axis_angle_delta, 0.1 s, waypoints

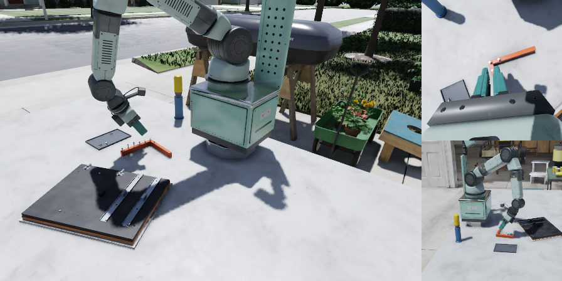R 234 -243 79, -53 6 -85, 25 97 -8, 13. Camera 778 489 527, -70 -53 -48, -61 79 3

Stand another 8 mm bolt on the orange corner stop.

position: 4.3 -5.5 1.0; rotation: -0.50 -0.55 -0.67 29.3; gripper: 1.9
